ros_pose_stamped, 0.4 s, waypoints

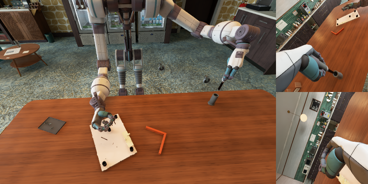R 742 -90 916, 50 84 20, 87 -49 -7, 0, tips 24 49 133, 27 67 135, 9 56 79. L 500 630 1014, -2 11 -99, -87 50 7, 5, tips 20 -45 152, 33 -80 156, 8 -59 150. Base. Camera 1112 38 1487, -73 3 -68, 5 100 -2
right_pose: {position: {x: 0.7424, y: -0.0898, z: 0.9155}, orientation: {x: -0.558, y: -0.295, z: -0.660, w: 0.408}}
right_gripper: {position: 0.0000}
right_thumb: {thumb_x: 0.0241, thumb_y: 0.0489, thumb_z: 0.1334}
right_index: {index_x: 0.0275, index_y: 0.0674, index_z: 0.1353}
right_middle: {middle_x: 0.0090, middle_y: 0.0560, middle_z: 0.0788}
left_pose: {position: {x: 0.5002, y: 0.6304, z: 1.0135}, orientation: {x: -0.499, y: 0.865, z: 0.052, w: 0.019}}
left_gripper: {position: 0.0047}
left_thumb: {thumb_x: 0.0202, thumb_y: -0.0446, thumb_z: 0.1519}
left_index: {index_x: 0.0334, index_y: -0.0800, index_z: 0.1558}
left_middle: {middle_x: 0.0083, middle_y: -0.0594, middle_z: 0.1496}
base: {forward: 0.0000, left: 0.0000, turn_left: 0.000}

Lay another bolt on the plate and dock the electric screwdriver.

right_pose: {position: {x: 0.7422, y: -0.0900, z: 0.9157}, orientation: {x: -0.558, y: -0.295, z: -0.660, w: 0.408}}
right_gripper: {position: 0.0003}
right_thumb: {thumb_x: 0.0261, thumb_y: 0.0585, thumb_z: 0.1278}
right_index: {index_x: 0.0286, index_y: 0.0595, index_z: 0.1311}
right_middle: {middle_x: 0.0090, middle_y: 0.0561, middle_z: 0.0788}
left_pose: {position: {x: 0.5004, y: 0.6304, z: 1.0012}, orientation: {x: -0.500, y: 0.865, z: 0.049, w: 0.023}}
left_gripper: {position: 0.0000}
left_thumb: {thumb_x: 0.0250, thumb_y: -0.0745, thumb_z: 0.1397}
left_index: {index_x: 0.0298, index_y: -0.0536, index_z: 0.1464}
left_middle: {middle_x: 0.0086, middle_y: -0.0592, middle_z: 0.1491}
base: {forward: -0.0001, left: 0.0000, turn_left: 0.000}
